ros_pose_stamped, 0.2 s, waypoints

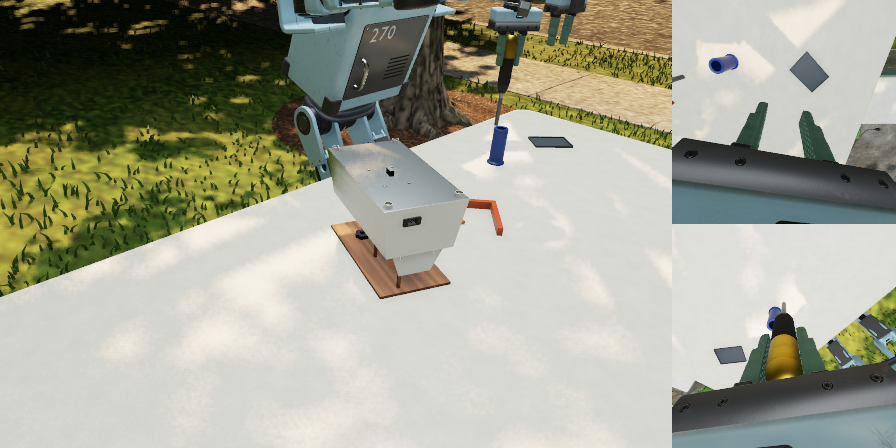R 438 46 301, -1 0 -100, -59 -81 1, 31. L 437 288 318, -2 0 -100, 19 98 -1, 40. Base. Camera 1152 -1182 620, -63 59 -51, 67 74 1
right_pose: {position: {x: 0.4382, y: 0.0460, z: 0.3008}, orientation: {x: 0.951, y: -0.309, z: -0.004, w: 0.002}}
right_gripper: {position: 0.0310}
left_pose: {position: {x: 0.4369, y: 0.2876, z: 0.3180}, orientation: {x: -0.097, y: -0.995, z: 0.002, w: 0.009}}
left_gripper: {position: 0.0403}
base: {forward: 0.0000, left: 0.0000, turn_left: 0.000}

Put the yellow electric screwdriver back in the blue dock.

right_pose: {position: {x: 0.4378, y: 0.0460, z: 0.3025}, orientation: {x: 0.952, y: -0.306, z: -0.006, w: -0.001}}
right_gripper: {position: 0.0001}
left_pose: {position: {x: 0.4367, y: 0.2873, z: 0.3184}, orientation: {x: -0.102, y: -0.995, z: 0.004, w: 0.004}}
base: {forward: -0.0092, left: 0.0265, turn_left: 0.000}
